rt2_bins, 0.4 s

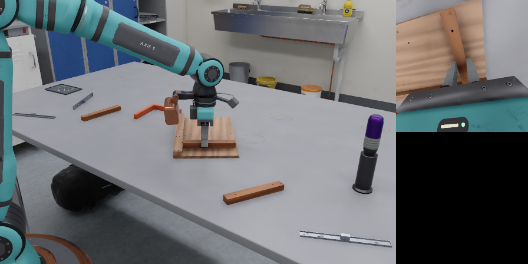R 663 -98 31, -1 1 -100, -53 -85 -1, 21. Base. Camera 89 -969 526, 49 77 -41, 84 -54 -1

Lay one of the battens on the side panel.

0 128 128 126 128 128 128 229 128 128 128
